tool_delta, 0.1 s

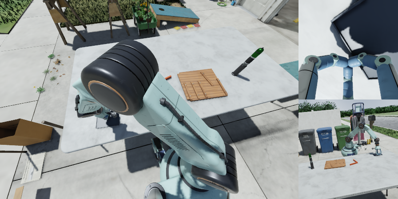R -284 636 250, -5 95 32, -78 16 -60, 0, tips 0 -8 133, 7 3 133, -7 4 132. Base. Head -14 62. Camera 650, 0 88 47, 100 0 0

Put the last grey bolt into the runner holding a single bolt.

R504502498497505500501t500504497i498499499m505497496 E499499
